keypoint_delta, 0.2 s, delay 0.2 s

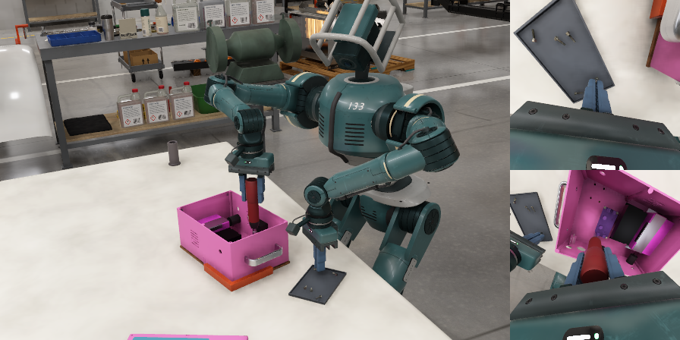R -38 649 1415, -1 100 -2, -94 0 34, 34. L 128 808 1319, 0 100 0, -35 0 94, 2. Base. Camera 833, -2 38 93, 100 5 0

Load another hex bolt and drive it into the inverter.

R499504500470499513534499490 L500490500501501496498501504 B500500500
